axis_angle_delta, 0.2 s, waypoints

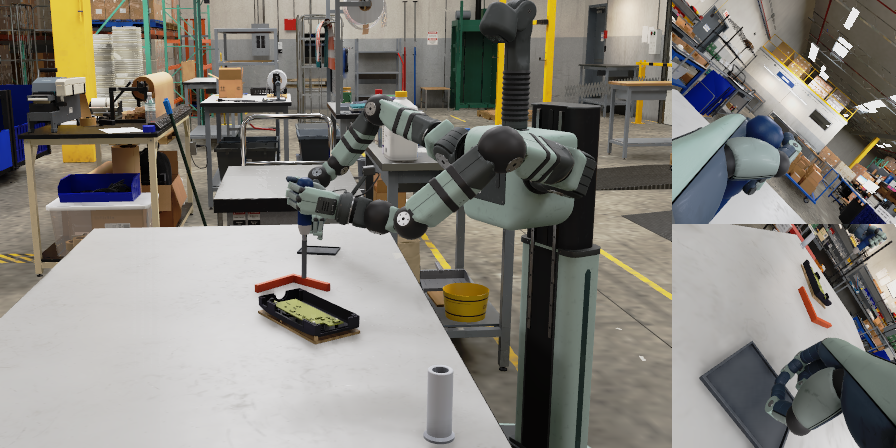R 340 -515 33, 5 7 -100, 51 86 8, 0, tips 15 32 90, 16 42 92, 5 38 53, -9 36 47. L 670 49 308, 34 -92 19, -92 -36 -13, 0, tips 30 -54 86, 16 -29 64, 4 -27 62, -7 -24 58. Base. Camera 1300 1561 589, -43 -88 -22, -90 44 -1

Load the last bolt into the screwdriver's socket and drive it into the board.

right position: 0.9 1.8 2.0; rotation: -0.12 0.99 -0.05 1.0; thumb: 0.1 1.0 -0.5; index: 0.2 -0.9 -0.6; middle: 0.0 -0.1 0.2; ring: 0.0 0.0 0.0
left position: 0.0 -2.2 1.0; rotation: 0.93 0.23 -0.30 1.4; thumb: -0.2 -0.9 -0.7; index: 0.1 -0.7 -2.1; middle: 0.1 -1.0 -1.6; ring: -0.2 -1.4 -1.3
base: 0.0 0.0 0.0
